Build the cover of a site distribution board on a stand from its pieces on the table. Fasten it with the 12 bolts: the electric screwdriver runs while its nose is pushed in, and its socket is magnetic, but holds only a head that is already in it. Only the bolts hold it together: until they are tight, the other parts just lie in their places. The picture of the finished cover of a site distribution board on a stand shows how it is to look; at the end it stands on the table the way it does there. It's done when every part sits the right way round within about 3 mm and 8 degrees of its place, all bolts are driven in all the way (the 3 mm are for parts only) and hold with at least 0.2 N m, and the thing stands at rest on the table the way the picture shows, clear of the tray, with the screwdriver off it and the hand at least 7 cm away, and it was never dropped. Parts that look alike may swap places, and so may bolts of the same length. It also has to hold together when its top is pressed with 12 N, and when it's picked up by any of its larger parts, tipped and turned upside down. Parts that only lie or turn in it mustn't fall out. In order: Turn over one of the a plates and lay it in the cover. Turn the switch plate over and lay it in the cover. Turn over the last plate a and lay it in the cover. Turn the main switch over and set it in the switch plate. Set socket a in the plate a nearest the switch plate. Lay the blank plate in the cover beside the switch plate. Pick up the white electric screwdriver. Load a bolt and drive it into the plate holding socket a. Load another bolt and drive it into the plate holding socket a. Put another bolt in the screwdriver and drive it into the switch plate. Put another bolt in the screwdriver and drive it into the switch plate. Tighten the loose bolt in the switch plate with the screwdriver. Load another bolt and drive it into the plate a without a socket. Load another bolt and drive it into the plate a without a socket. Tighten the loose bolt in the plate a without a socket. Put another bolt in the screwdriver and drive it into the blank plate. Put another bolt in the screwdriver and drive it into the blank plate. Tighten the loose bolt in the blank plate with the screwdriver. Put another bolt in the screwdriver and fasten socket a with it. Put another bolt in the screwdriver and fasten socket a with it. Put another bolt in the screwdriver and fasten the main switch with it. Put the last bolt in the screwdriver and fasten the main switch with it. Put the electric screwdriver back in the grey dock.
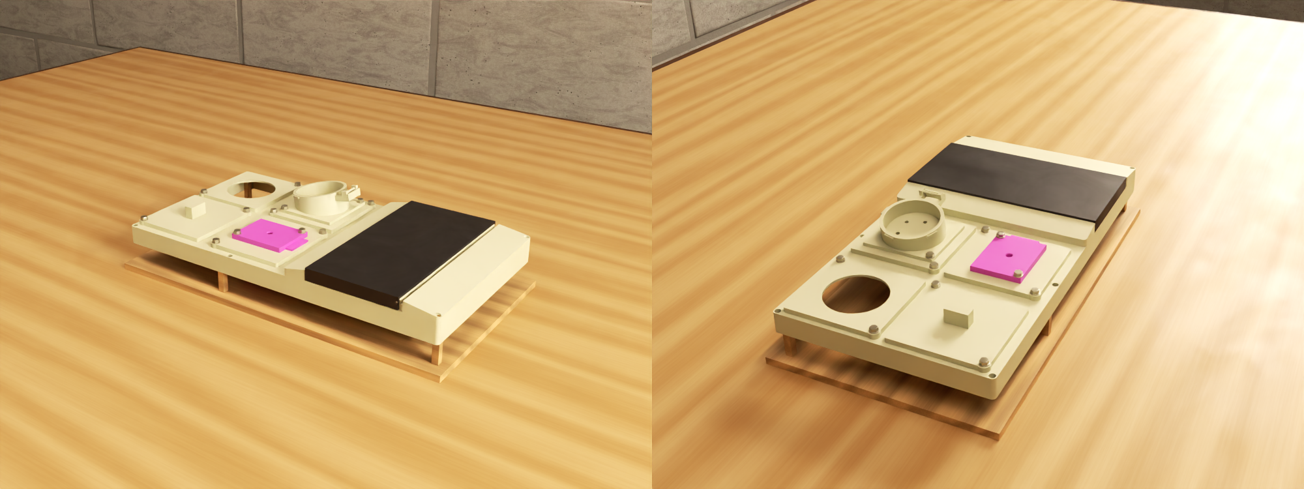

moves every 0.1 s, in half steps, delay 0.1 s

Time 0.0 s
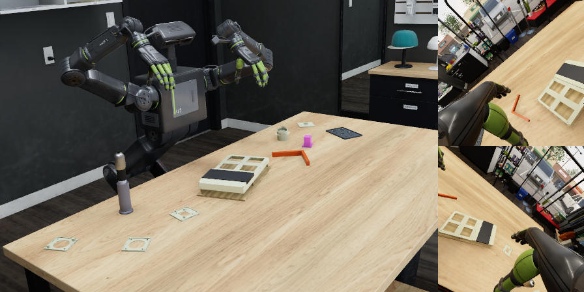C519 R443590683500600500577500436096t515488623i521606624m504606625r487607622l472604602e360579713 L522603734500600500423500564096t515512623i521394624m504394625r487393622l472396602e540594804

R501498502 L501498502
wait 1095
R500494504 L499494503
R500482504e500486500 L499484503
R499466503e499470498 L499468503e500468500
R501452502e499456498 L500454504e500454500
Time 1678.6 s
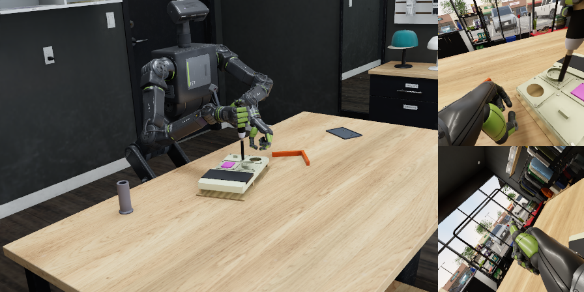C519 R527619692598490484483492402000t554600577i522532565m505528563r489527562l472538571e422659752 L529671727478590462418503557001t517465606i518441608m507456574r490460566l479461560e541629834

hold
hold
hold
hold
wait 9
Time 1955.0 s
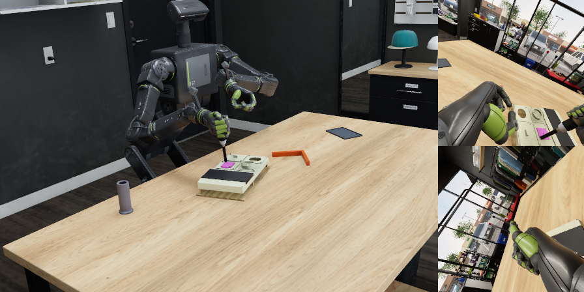C519 R507626679596492473476527407000t554600577i522532565m505528563r489526561l473537570e407653748 L515632745484552416401496516002t518465606i518441608m506456574r490460566l479461560e548630841

R498498497
R499490498
R499482498
R498474497 L499498503
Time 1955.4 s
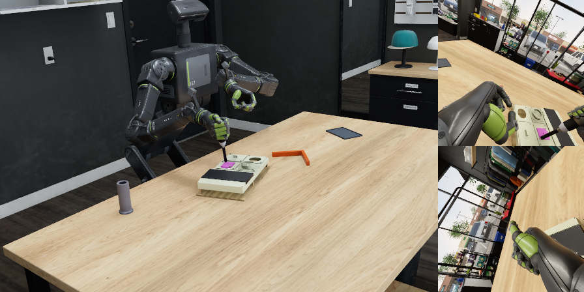C519 R507626678596493473476531408000t554600577i522532565m505528563r489526561l473537570e407652748 L515632745484552416401496516002t518465606i518441608m506456574r490460566l479461560e548630841

R499474498
R498476501
R491474501498502501500e491486489
R479468496497504502500
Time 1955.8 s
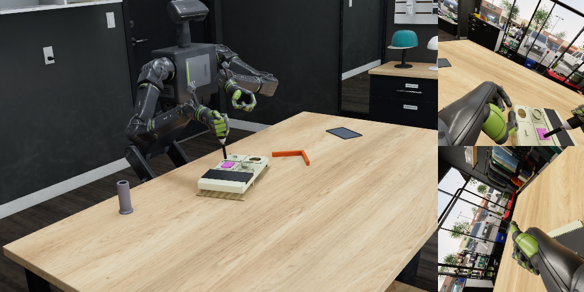C519 R507622677596492473476530408000t554600577i522532565m505528563r489526561l473537570e406650745 L515632744484552416401496516002t518465606i518441608m506456574r490460566l479461560e548630841

R464464491495508503500
R449462489493512504500
R432466485490516506500
R424468483488518507500e453482503
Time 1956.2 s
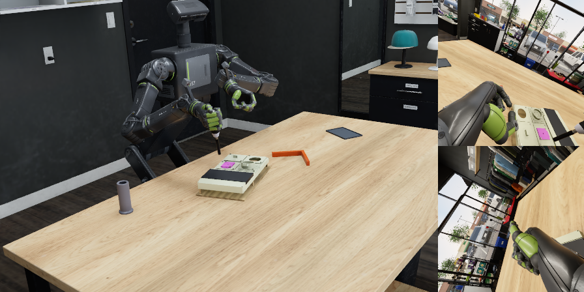C519 R497615674594493466469525408000t554600577i522532565m505528563r489526561l473537570e400647745 L515632744484552416401496516002t518465606i518441608m506456574r490460566l479461560e548630841

R421472483488518507500
R420474484488518507500
R419476482488520507500e456488516
R419474479488520507500
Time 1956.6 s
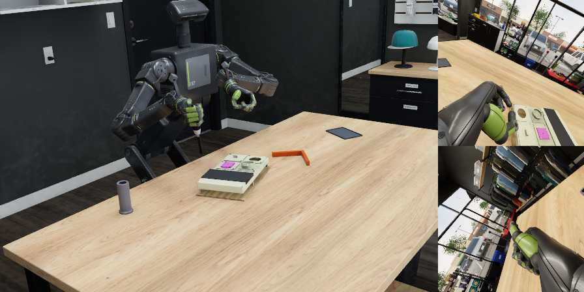C519 R479610669589494454455515412000t554600577i522532565m505528563r489526561l473537570e390644747 L515632744484552416401496516002t518465606i518441608m506456574r490460566l479461560e548630841

R423476477488518507500
R423476477488518507500e469494514
R416474479488520507500
R413474481487520506500e469498519
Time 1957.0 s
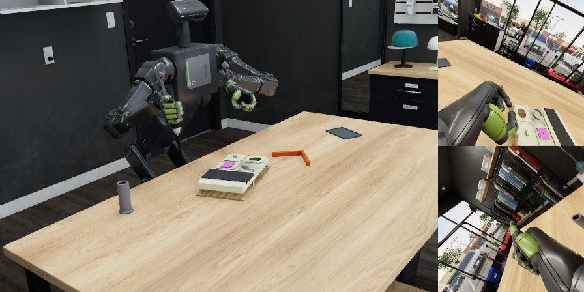C519 R462605663582493443443504418000t554600577i522532565m505528563r489526561l473537570e383643751 L515633744484552416401496516002t518465606i518441608m506456574r490460566l479461560e548630842

R413474481489518505500
R419474482490518506500
R430474485490516506500e485500514
R443478488491514505500
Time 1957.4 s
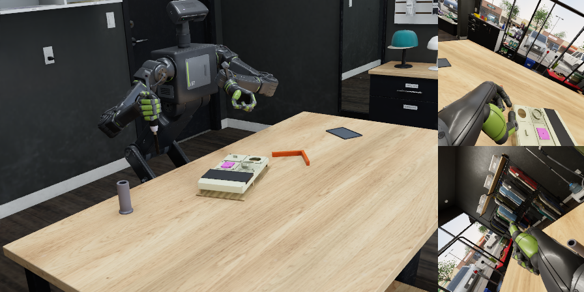C519 R443600657574491433432495427000t554600577i522532565m505528563r489526561l473537570e378643755 L515632744484552416401496516002t518465606i518441608m506456574r490460566l479461560e548630842

R461482491495510503500
R479488496497506502500
R491492501
hold
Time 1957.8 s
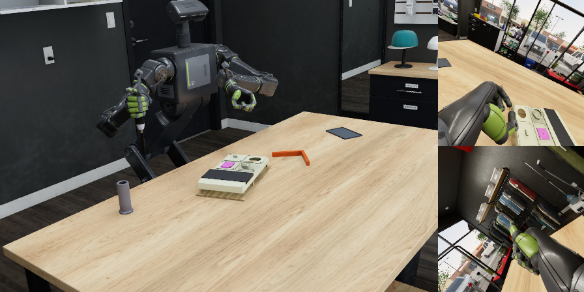C519 R435598655570490429428490431000t554600577i522532565m505528563r489526561l473537570e377643756 L515632744484552416401496516002t518465606i518441608m506456574r490460566l479461560e548630842

hold
hold
hold
hold
hold
hold
hold
hold
Ri500502498
hold
Rm500504495
Rr500502496
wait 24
B502495500
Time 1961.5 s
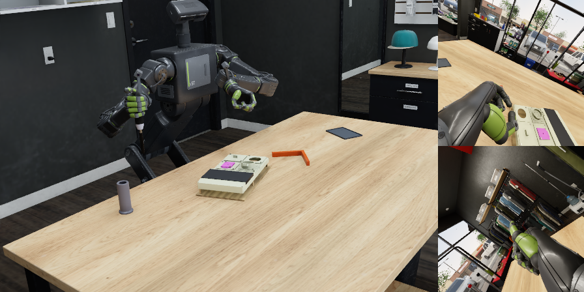C519 R435598655569490429428490431000t554600577i522532565m505528563r489526561l473537570e377643756 L515632744484552416401496516002t518465606i518441608m506456574r490460566l479461560e548630842

B505484500
R499500498 B509471501
B513462501
B515454501
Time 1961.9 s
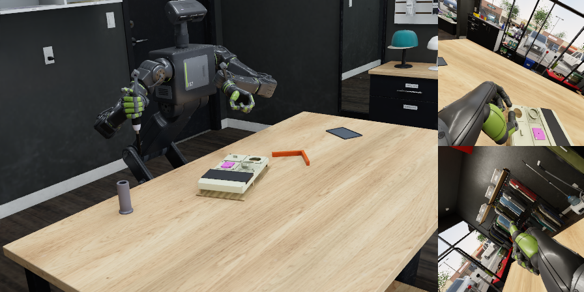C519 R431597645570489429428490431000t554600577i522532565m505528563r489526561l473537570e373643745 L511632735484551416401496516002t518465606i518441608m506456574r490460566l479461560e544630831

B516452501
B515454502
B513459502
L504496510498500501500 B510468501
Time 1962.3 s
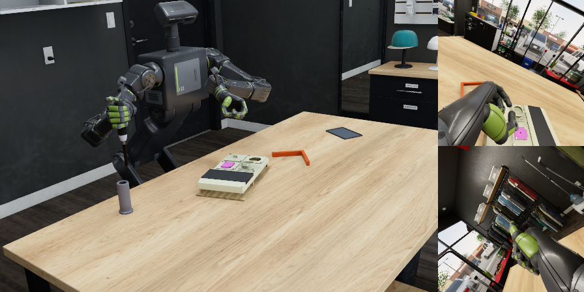C519 R424598624570490429429490431000t554600577i522532565m505528563r489526561l473537570e366643725 L504633714485552416401496515002t518465606i518441608m506456574r490460566l479461560e536630812

B507480500
B500501500
hold
hold
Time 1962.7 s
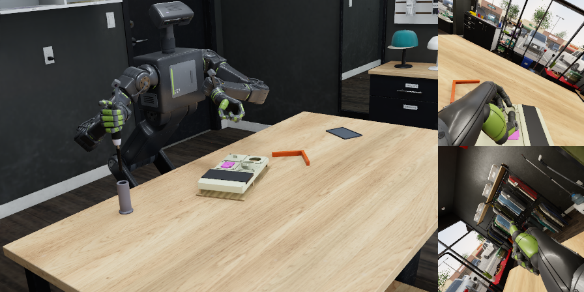C519 R424598622570490429429490431000t554600577i522532565m505528563r489526561l473537570e365643722 L503632712485551416401495515002t518465606i518441608m506456574r490460566l479461560e536630810

hold
hold
hold
hold
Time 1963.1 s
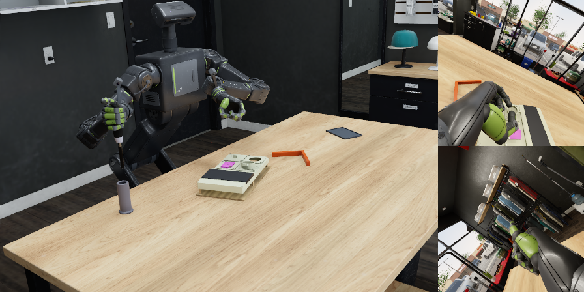C519 R423599621570490429429491431000t554600577i522532565m505528563r489526561l473537570e365643722 L502633711485552416401496515002t518465606i518441608m506456574r490460566l479461560e535630809

hold
hold
R499496503
R498498501
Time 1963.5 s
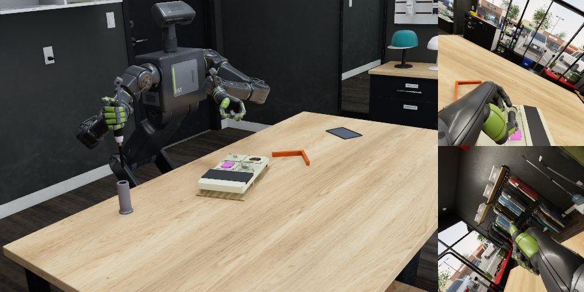C519 R424598622570490429429490431000t554600577i522532565m505528563r489526561l473537570e365643722 L503632712485551416401495515002t518465606i518441608m506456574r490460566l479461560e535630809

hold
hold
hold
hold
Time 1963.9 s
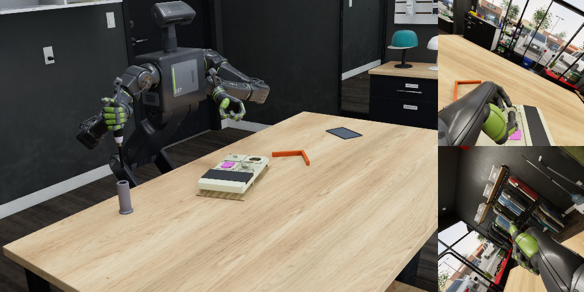C519 R423598622570490429429490431000t554600577i522532565m505528563r489526561l473537570e365643722 L503632712485551416401495515002t518465606i518441608m506456574r490460566l479461560e535630809

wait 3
B500501500
R499496503 B498507500
R501496502 L499498503 B495515499
R501494506 L500496504 B494520499
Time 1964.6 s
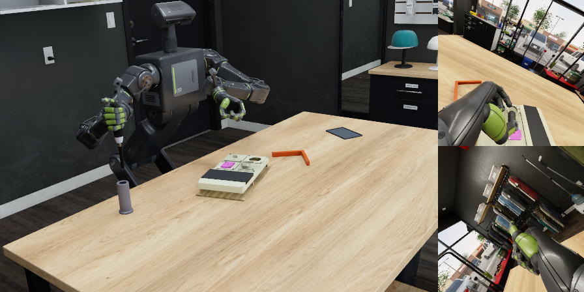C519 R424599623570490429429491431000t554600577i522532565m505528563r489526561l473537570e366643725 L503633713485552416401496515002t518465606i518441608m506456574r490460566l479461560e536630812

R500492507 B493522499
R498498501 L498498501 B493523499
B492524499
B492524499
